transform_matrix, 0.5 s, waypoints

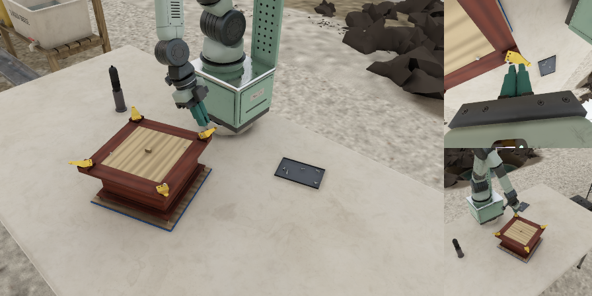R 264 133 964, -16 32 -93, -98 -13 13, 6. Camera 862 762 1583, -56 -52 -64, -68 73 0
matrix: 0.077 -0.984 -0.162 0.264 -0.938 -0.126 0.324 0.133 -0.339 0.127 -0.932 0.964; gripper: 0.006

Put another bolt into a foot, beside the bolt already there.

matrix: 0.314 -0.944 -0.098 0.275 -0.901 -0.329 0.283 0.113 -0.299 0.000 -0.954 0.939; gripper: 0.000
